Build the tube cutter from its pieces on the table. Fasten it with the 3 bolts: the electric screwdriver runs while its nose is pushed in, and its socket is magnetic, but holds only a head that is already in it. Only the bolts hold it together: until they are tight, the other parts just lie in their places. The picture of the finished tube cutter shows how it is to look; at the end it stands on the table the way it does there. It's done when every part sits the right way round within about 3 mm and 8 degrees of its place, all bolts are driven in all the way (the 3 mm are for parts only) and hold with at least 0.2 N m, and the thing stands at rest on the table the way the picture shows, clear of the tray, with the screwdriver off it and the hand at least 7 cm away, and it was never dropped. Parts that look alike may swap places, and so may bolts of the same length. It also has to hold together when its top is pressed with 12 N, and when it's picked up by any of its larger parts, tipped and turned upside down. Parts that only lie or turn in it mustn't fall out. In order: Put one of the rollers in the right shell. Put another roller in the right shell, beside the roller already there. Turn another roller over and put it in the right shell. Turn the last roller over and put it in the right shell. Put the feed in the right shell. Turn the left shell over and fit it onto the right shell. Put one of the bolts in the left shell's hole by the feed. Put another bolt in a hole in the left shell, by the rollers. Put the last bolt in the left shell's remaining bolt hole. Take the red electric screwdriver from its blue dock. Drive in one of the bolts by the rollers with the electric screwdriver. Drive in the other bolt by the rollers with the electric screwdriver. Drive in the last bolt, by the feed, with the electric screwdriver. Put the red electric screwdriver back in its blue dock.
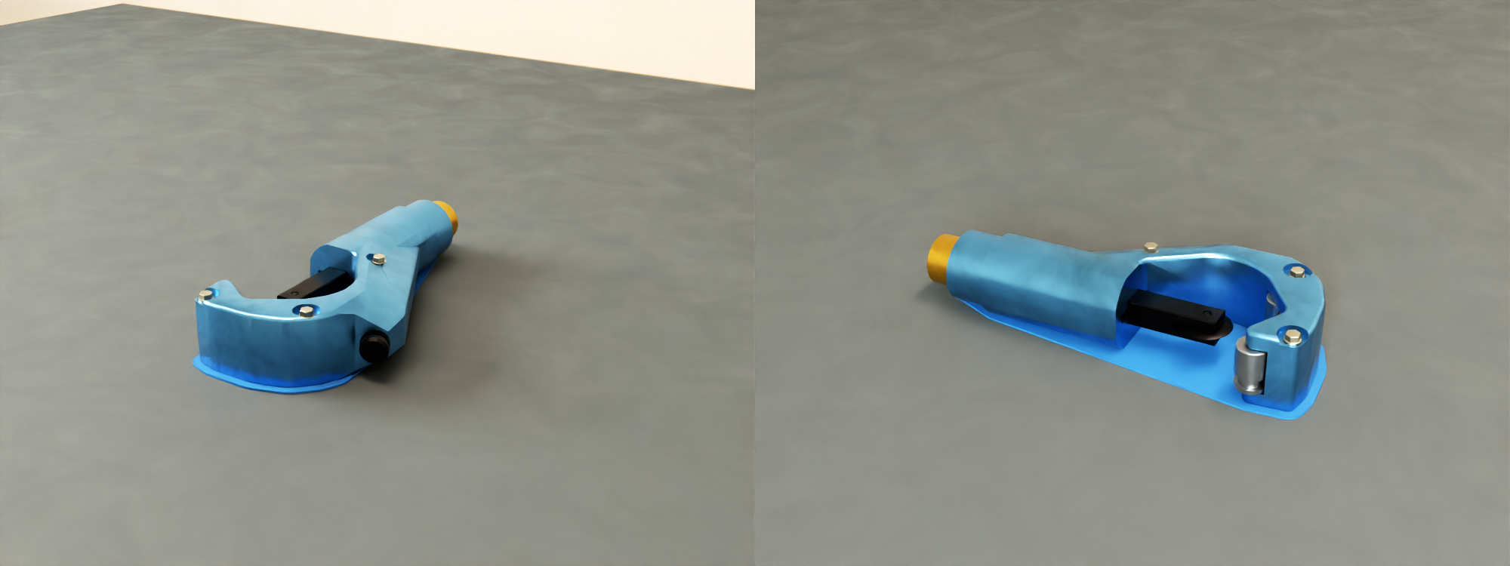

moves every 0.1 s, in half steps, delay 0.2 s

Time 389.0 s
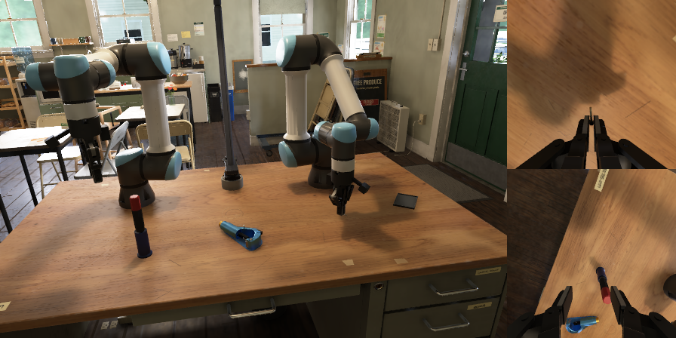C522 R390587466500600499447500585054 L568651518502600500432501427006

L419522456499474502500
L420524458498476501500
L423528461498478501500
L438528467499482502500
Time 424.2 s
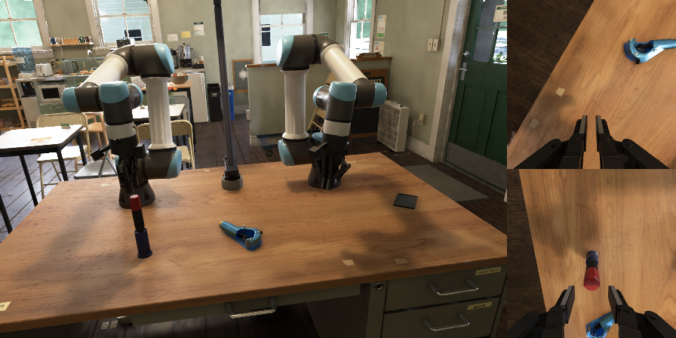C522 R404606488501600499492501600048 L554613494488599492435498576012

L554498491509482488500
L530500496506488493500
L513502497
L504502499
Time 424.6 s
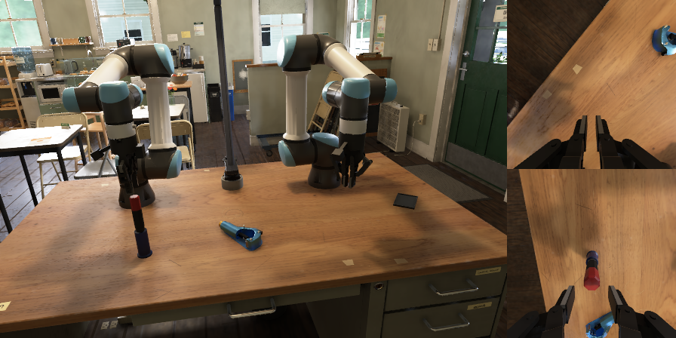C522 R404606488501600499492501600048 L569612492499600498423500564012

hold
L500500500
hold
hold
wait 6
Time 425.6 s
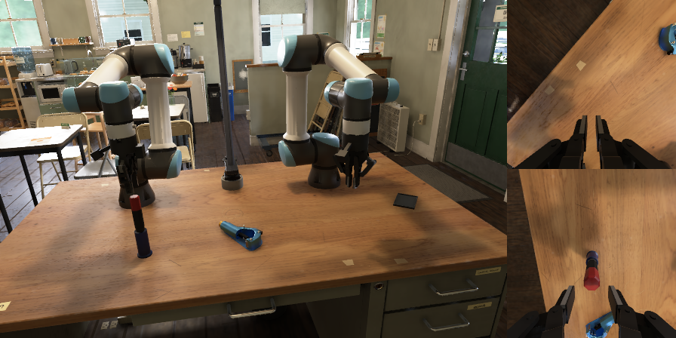C522 R404606488501600499492501600048 L571612492500600499421501562012

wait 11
R502502501
R502504501
R500510500
R500520500
R500530500
R500536500499502502500
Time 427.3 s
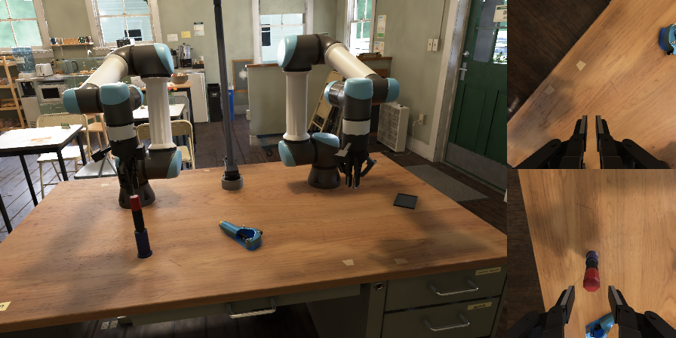C522 R404608488501600499492501600048 L571612492500600499421501562012

R500540500
R500534500
R500528500
R500520500500500500500
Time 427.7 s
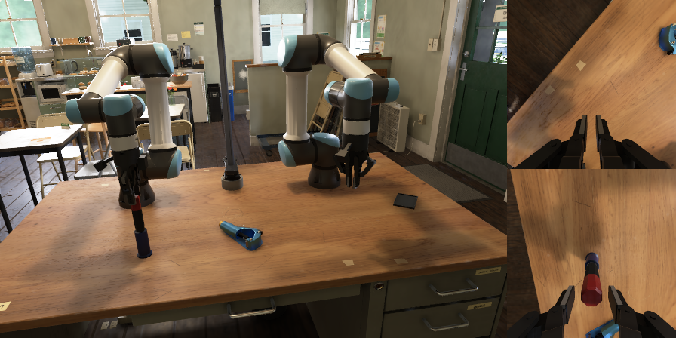C522 R404616488500600499493501600048 L571612492500600499421501562012

R500516500
R498508499
R498504499
R500502500
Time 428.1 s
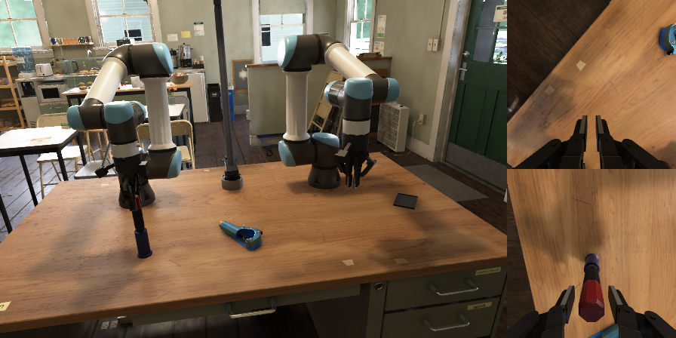C522 R404620488500600499493501600048 L571612492500600499421501562012

hold
R500500500500500500460
R500500500500500500460
R500500500500500500460
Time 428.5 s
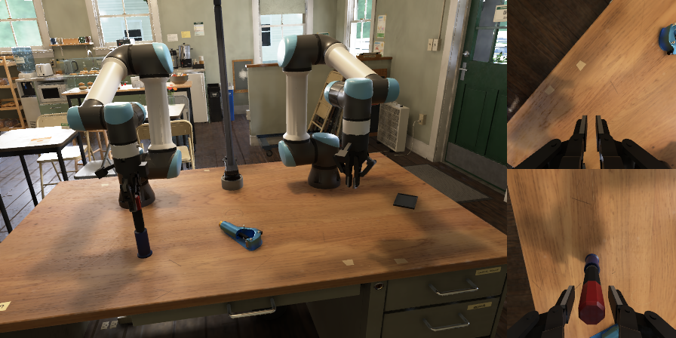C522 R404621488500600499493501600048 L571612492500600499421501562012

R499502502500500500473
R500502500
hold
hold
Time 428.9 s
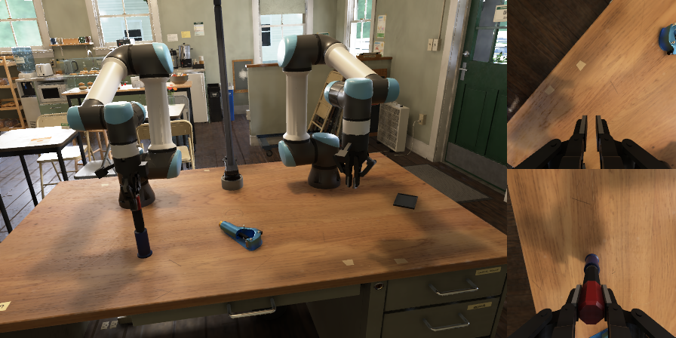C522 R404621488500600499493501600027 L571612492500600499421501562012

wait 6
R500498500
R500492500
R500474500
R500454500
R502438501
R502428501
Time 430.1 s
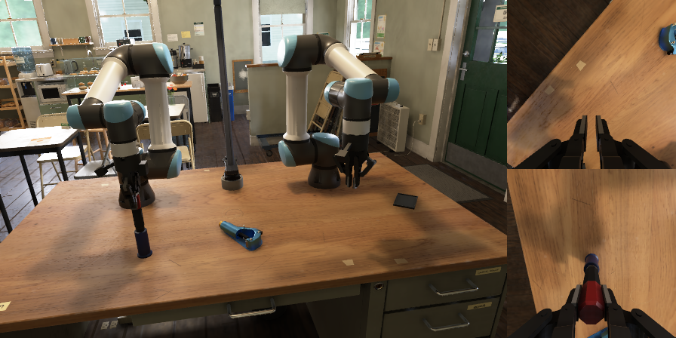C522 R404618488500600499493501600027 L571612492500600499421501562012

R500424500
R500424500
R504426499
R511428499500498500500
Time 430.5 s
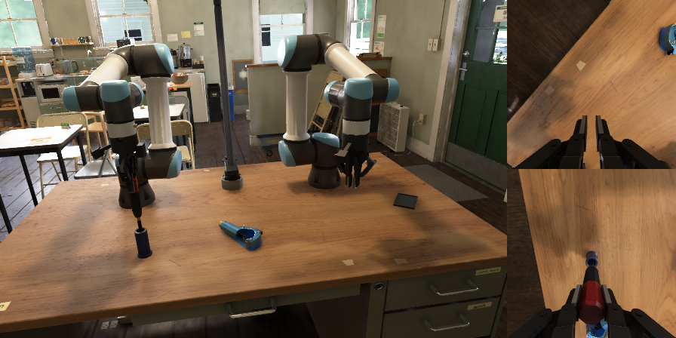C522 R404604488500600499493501600028 L571612492500600499421501562012

R527442499500494500500
R546452500500490500500
R564470500502488501500
R578482502501484498500
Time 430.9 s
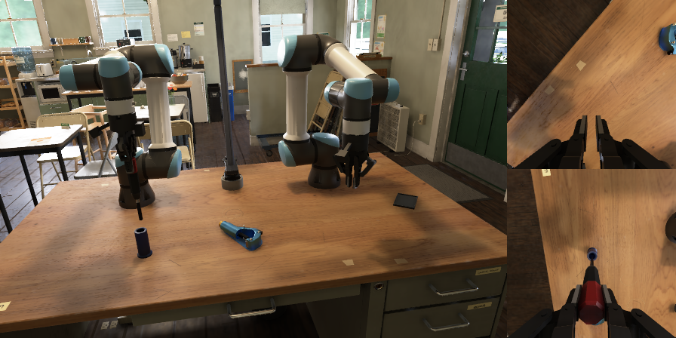C522 R407589488500600498491502600027 L571612492500600499421501562012

R584492502501482498500
R587498498501484498500
R589502499501484498500
R589506499501482498500
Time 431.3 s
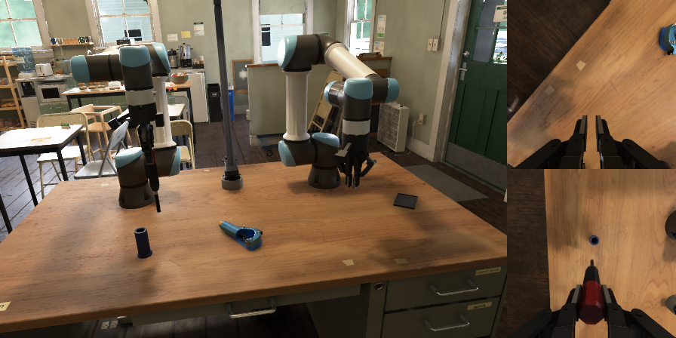C522 R423584489500600499480501598027 L571612492500600499421501562012

R589510499501482498500
R589514499500482500500
R589516499499482498500
R587520500499484498500
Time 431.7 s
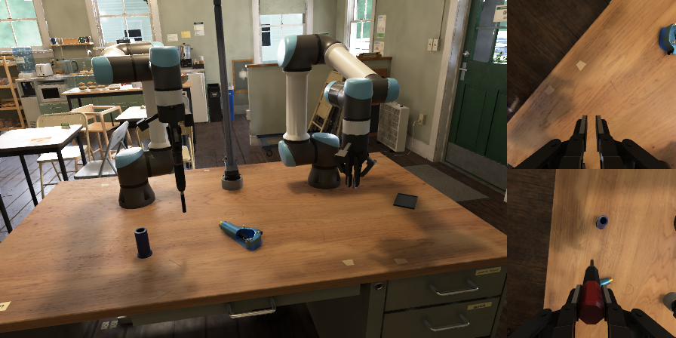C522 R443585489500600500467500594027 L571612492500600499421501562012

R589524501501484498500
R589528501501482498500
R587530500501482498500
R587534500501482498500
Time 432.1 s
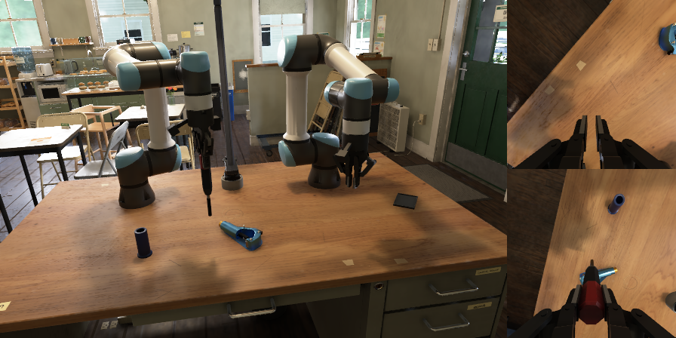C522 R463590489500600499455501589027 L571612492500600499421501562012

R585540500500484500500
R575540499498486499500
R556540500499488498500
R537540499501492498500
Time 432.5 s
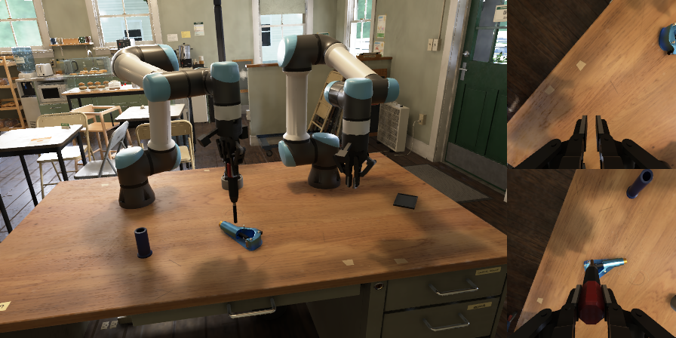C522 R482598489500600500443500582027 L571612492500600499421501562012

R519536499501496498500
R506528500
R502516501
R500508500
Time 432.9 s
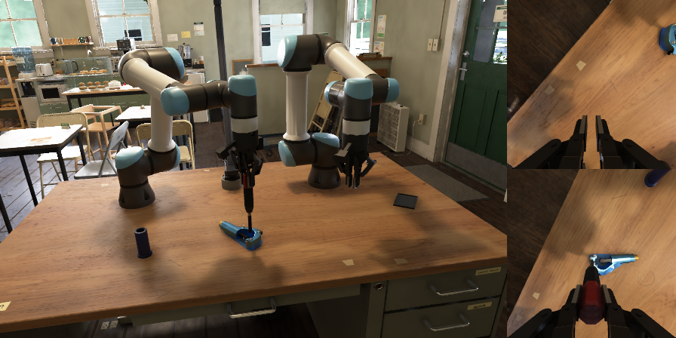C522 R491607489500600500438500579027 L571612492500600499421501562012

hold
hold
hold
hold
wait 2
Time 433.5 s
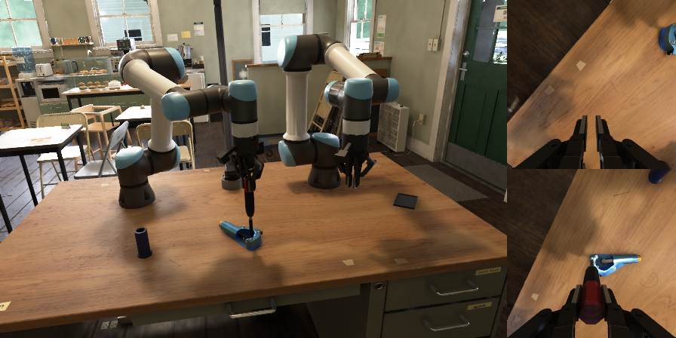C522 R492609489501600499438501579027 L571612492500600499421501562012

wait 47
R497500497
R495500495
hold
hold
hold
hold
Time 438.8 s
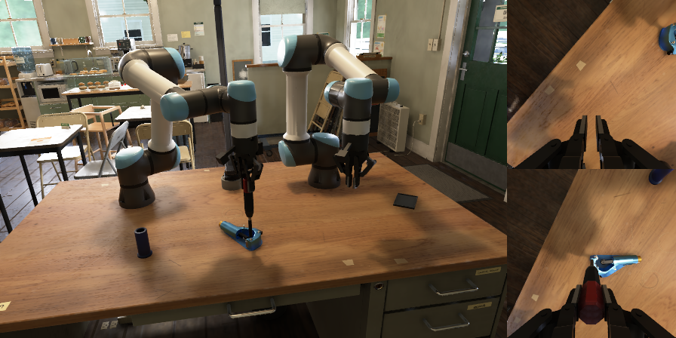C522 R491610489501600499438501579027 L571612492500600499421501562012

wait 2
R501500498
hold
R502498499
R504498501
hold
R499500504
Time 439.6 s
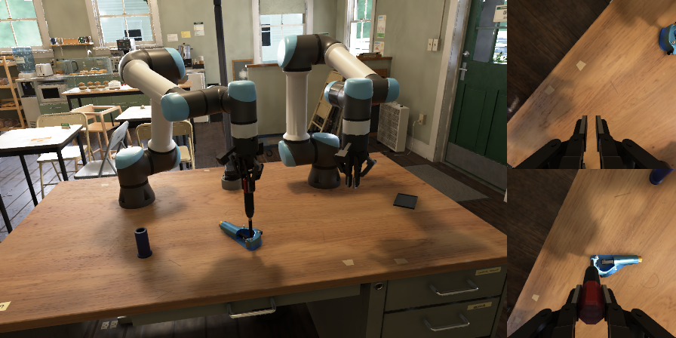C522 R491610488501600499438501579027 L571612492500600499421501562012

R497498505
R497498503
R496498499
R495498497
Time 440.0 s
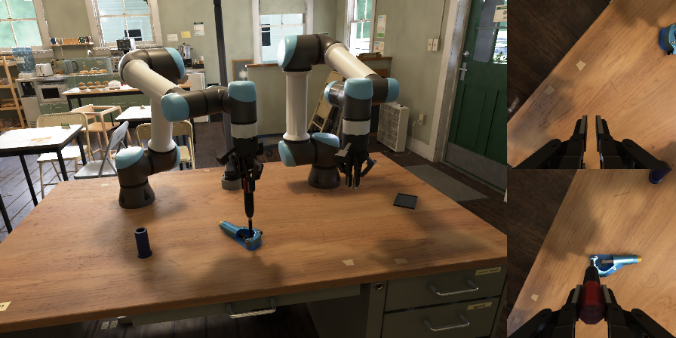C522 R491610489501600499438501579027 L571612492500600499421501562012

R497498495
R499500496
R503500497
R505498497
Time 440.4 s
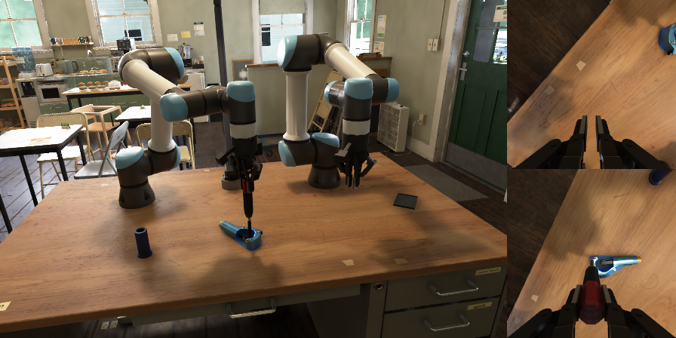C522 R490610489501600499438501579027 L571612492500600499421501562012

R506498500
hold
R501500504
R498498506
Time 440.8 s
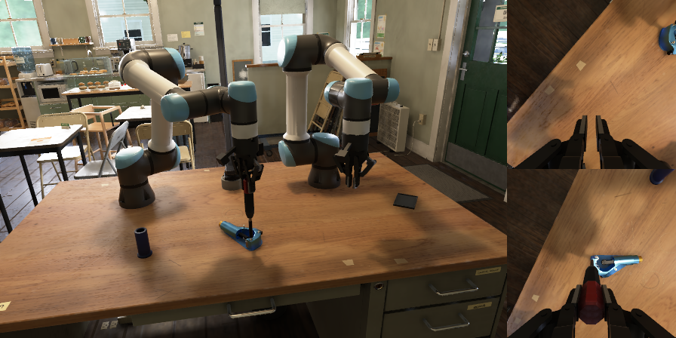C522 R491610488501600499438501579027 L571612492500600499421501562012

R498498501
hold
hold
hold
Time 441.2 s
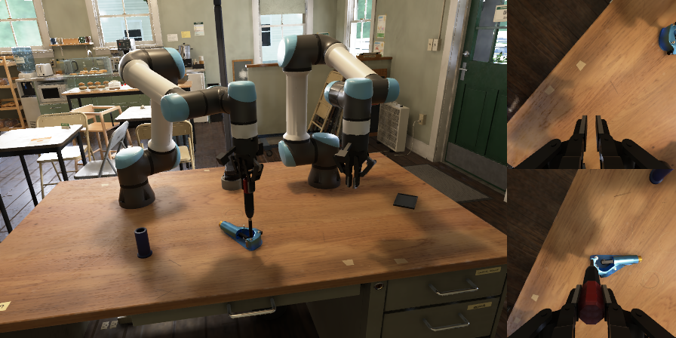C522 R491610489501600499438501579027 L571612492500600499421501562012

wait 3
R500502500
R498506499
R498506499
R500502500
R500504500
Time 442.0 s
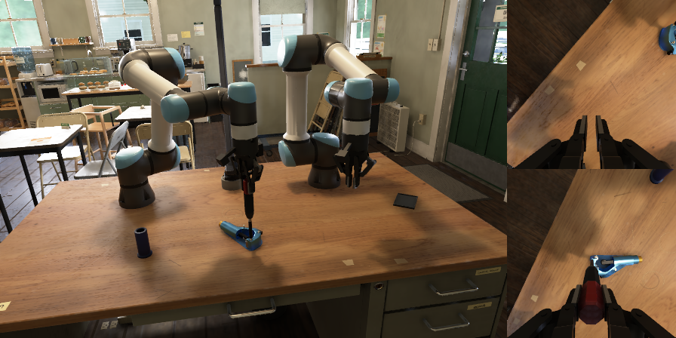C522 R491611489501600499438501579027 L571612492500600499421501562012

R500506500
R500506500
hold
R499508502
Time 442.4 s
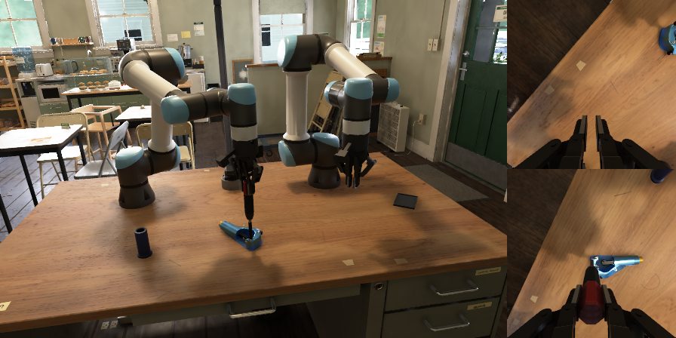C522 R491612489501600499438501579027 L571612492500600499421501562012

hold
hold
hold
hold
hold
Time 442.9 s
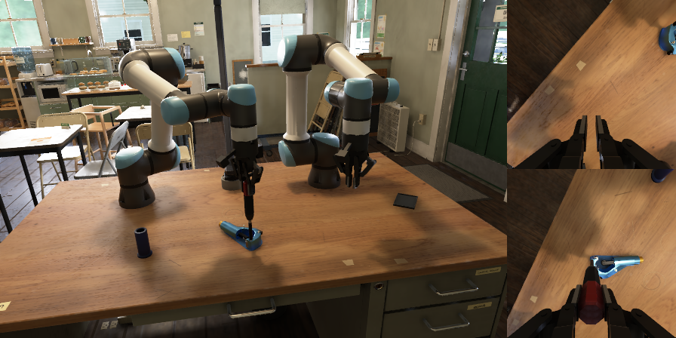C522 R491612489501600499438501579027 L571612492500600499421501562012

hold
R500504500
R500502500
R500498500
R498492499
R498488499
R500486500
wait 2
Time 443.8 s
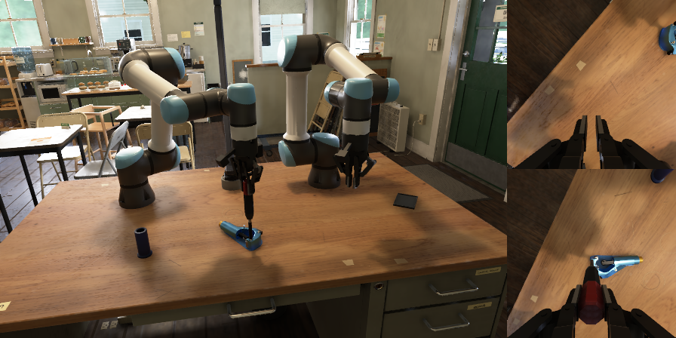C522 R491611489501600499438501579027 L571612492500600499421501562012

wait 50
R500500500
hold
hold
R501498498
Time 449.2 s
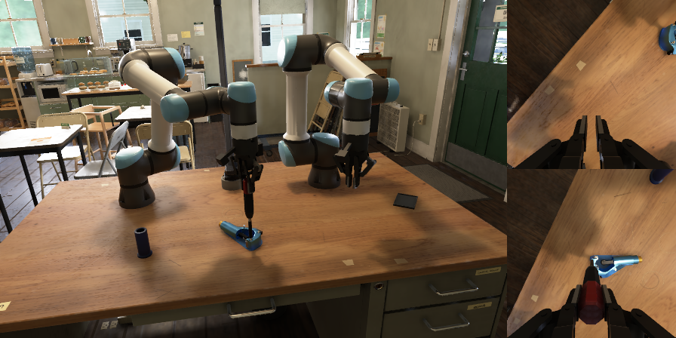C522 R491610489501600499438501579027 L571612492500600499421501562012

hold
R504498499
R504498501
R501500504
R498498506
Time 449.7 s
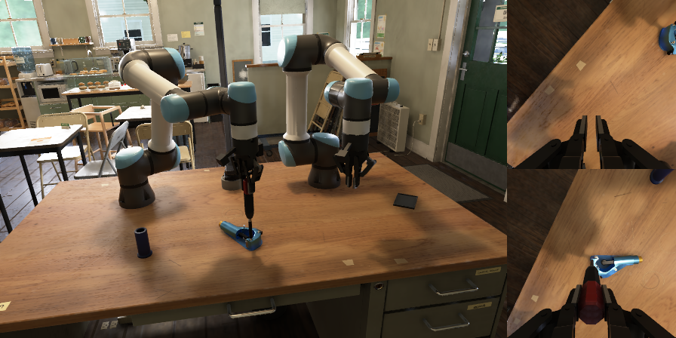C522 R491610488501600499438501579027 L571612492500600499421501562012

R497498505
R493498502
R492500498
R495500495
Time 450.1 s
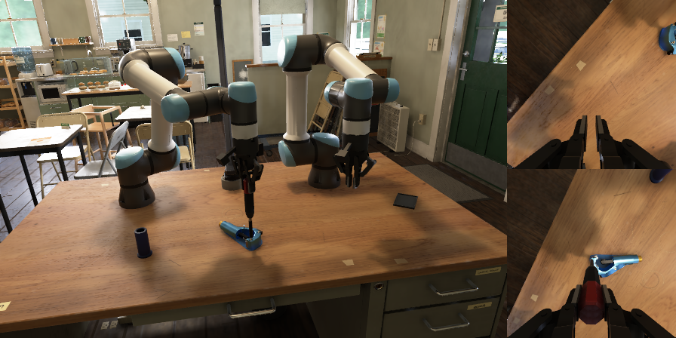C522 R491610489501600499438501579027 L571612492500600499421501562012

R500498494
R502498494
R505500495
R507500498
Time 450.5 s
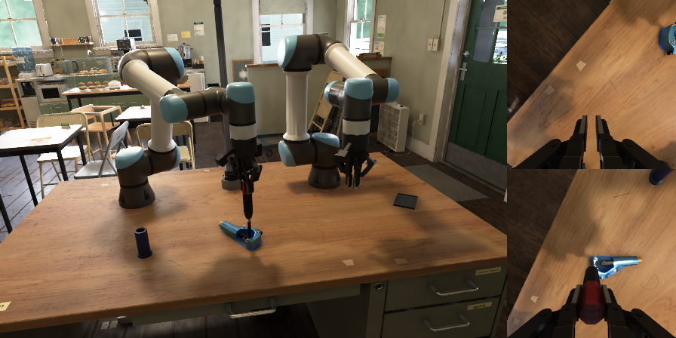C522 R490611488501600499438501579027 L571612492500600499421501562012

R506498502
R503498505
R500498506
R497498503
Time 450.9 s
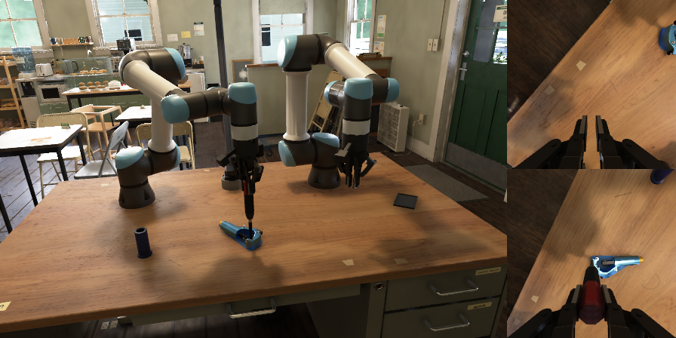C522 R491611488500600499438501579027 L571612492500600499421501562012

hold
hold
R498498499
hold
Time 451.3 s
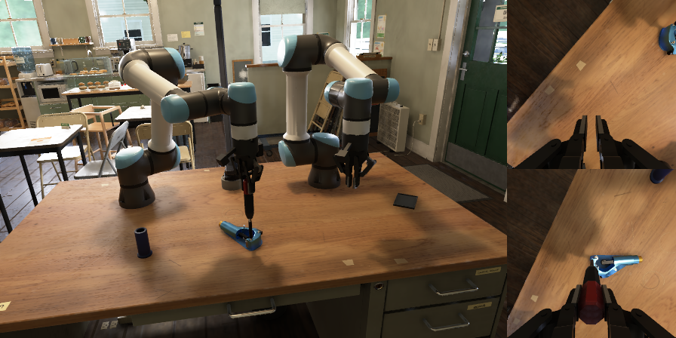C522 R491611489501600499438501579027 L571612492500600499421501562012

hold
hold
R500502500
R500504500
R500506500
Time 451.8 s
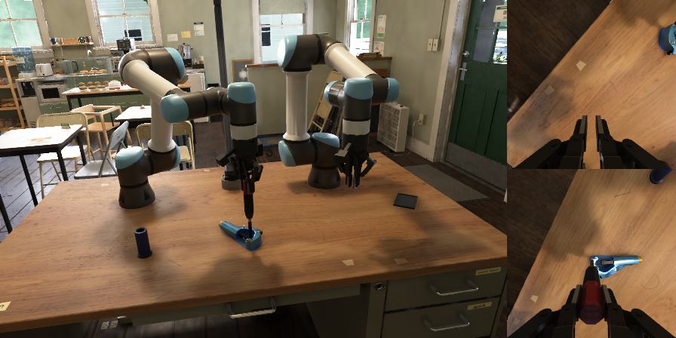C522 R491611489501600499438501579027 L571612492500600499421501562012

R500506500
hold
R500506500
R500508500
hold
R500508500
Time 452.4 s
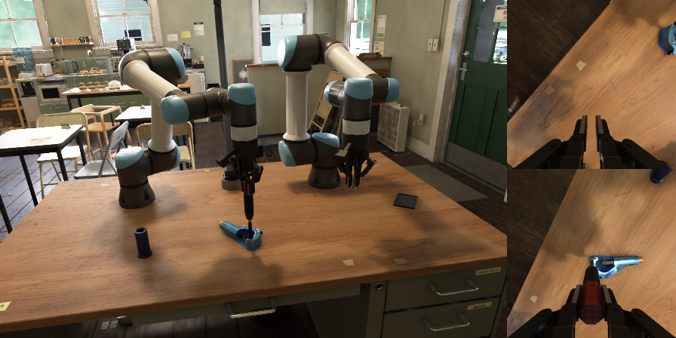C522 R491612489501600500438501579027 L571612492500600499421501562012

hold
hold
hold
hold
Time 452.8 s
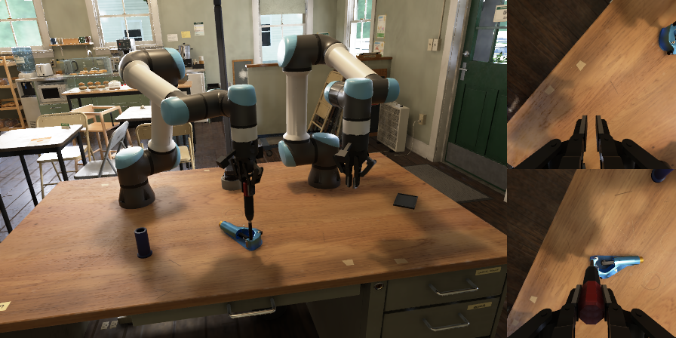C522 R491612489501600500438501579027 L571612492500600499421501562012

hold
hold
R500506500
hold
R500508500
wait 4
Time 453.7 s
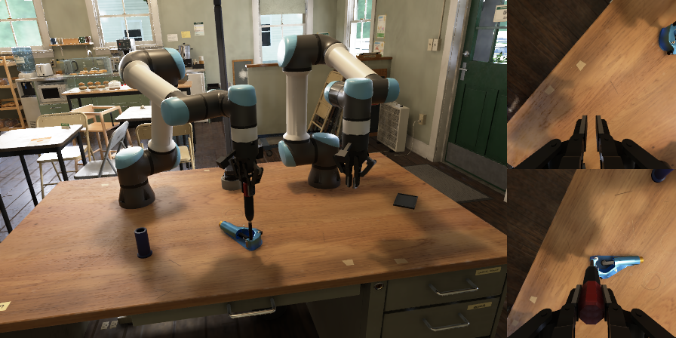C522 R491613489501600500438501579027 L571612492500600499421501562012

hold
hold
hold
R500508500
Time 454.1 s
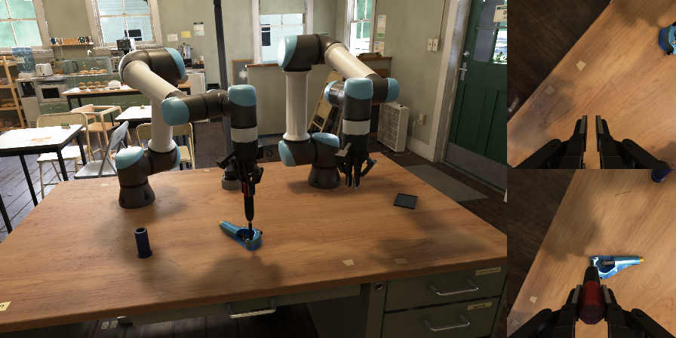C522 R491613489501600500438501579027 L571612492500600499421501562012

hold
hold
hold
R498508501
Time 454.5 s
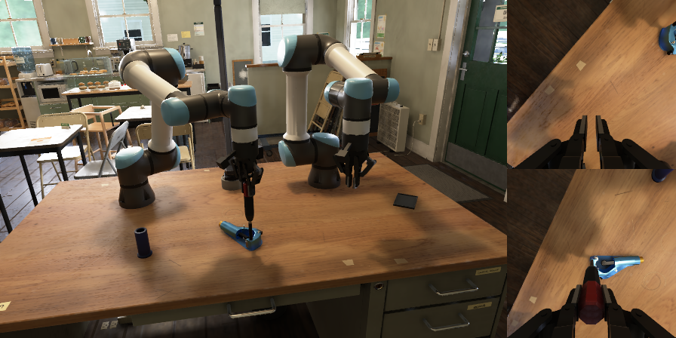C522 R491613488501600500438501578027 L571612492500600499421501562012

hold
hold
R500508500
hold
